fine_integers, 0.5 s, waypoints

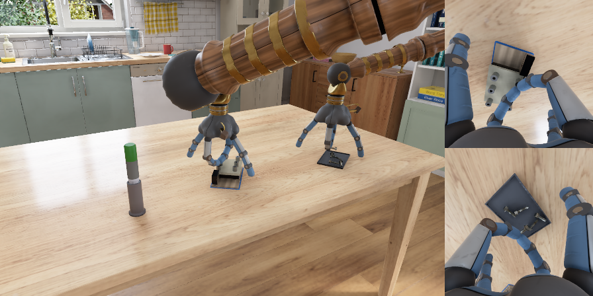R 550 -380 51, 0 0 -100, -34 94 0, 0, tips 0 -9 163, 115 0 177, 0 8 161, -116 0 177. L 737 30 56, 0 0 -100, -17 99 0, 0, tips 0 9 162, 127 0 172, 0 -10 162, -127 0 171. Base. Camera 19 726 524, 66 -65 -38, -70 -71 0
55028,-37971,5080,5446,-30930,-45,0,0,-870,16255,11501,-17,17700,-31,780,16143,-11551,-11,17738,73722,3000,5621,2718,-31293,-46,0,0,947,16243,12686,-3,17155,-30,-971,16215,-12730,-16,17136,0,0,0

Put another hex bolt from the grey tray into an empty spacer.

55040,-37973,5070,5445,-30927,-46,0,0,-479,15943,11494,-17,17701,-31,180,15649,-11540,-11,17747,73710,3003,5554,2720,-31289,-51,1769,0,2026,16237,13686,-3,16555,-29,-2131,16199,-13730,-16,16536,-12,3,2
